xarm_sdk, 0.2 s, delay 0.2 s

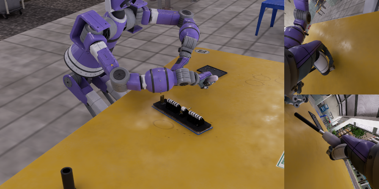R 663 16 42, 47 37 -81, -1 91 41, 0, tips 35 65 102, 20 40 65, 6 40 64, -10 38 58. L 463 58 8, 28 -10 -95, 34 94 0, 0, tips 18 -40 106, 19 -54 107, 7 -45 63, -10 -43 56. Base. Camera 1275 -1522 905, -49 73 -48, 84 54 -3
right.set_servo_cartesian([662.7, 16.1, 41.8, 153.1, 25.5, 168.5])
right.set_gripper_position(0)
right.move_thumb(34.6, 64.6, 101.8)
right.move_index(20.3, 40.4, 64.8)
right.move_middle(5.9, 39.7, 64.4)
right.move_ring(-10.1, 37.5, 58.4)
left.set_servo_cartesian([463.1, 57.9, 8.0, 179.8, 17.5, 160.3])
left.set_gripper_position(0)
left.move_thumb(18.2, -40.5, 106.3)
left.move_index(19.3, -53.6, 106.7)
left.move_middle(6.7, -45.0, 63.2)
left.move_ring(-9.9, -42.9, 56.1)
base.move(0.0, 0.0, 0.0)

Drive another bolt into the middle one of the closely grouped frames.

right.set_servo_cartesian([640.1, 38.7, 18.2, 153.5, 21.7, 168.7])
right.move_thumb(34.3, 65.2, 101.4)
right.move_index(20.4, 47.4, 58.7)
right.move_middle(6.1, 46.9, 58.7)
right.move_ring(-9.9, 42.6, 53.6)
left.set_servo_cartesian([462.7, 58.1, 7.4, 180.1, 17.5, 160.5])
left.move_thumb(18.9, -44.4, 104.2)
left.move_index(19.4, -50.6, 105.7)
left.move_middle(6.7, -44.8, 63.8)
left.move_ring(-9.8, -42.4, 56.4)
base.move(0.0, 0.1, 0.0)
